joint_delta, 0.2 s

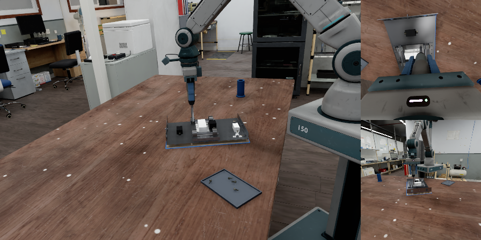R joints 66 37 6 98 -5 45 -27, 316 -464 152, 0 1 -100, -51 -86 0, 34. Torso joints 524. Base. Camera 864 394 497, -45 -80 -40, -85 52 -7

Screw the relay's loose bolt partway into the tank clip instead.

R500501500502500497500466 B500500500
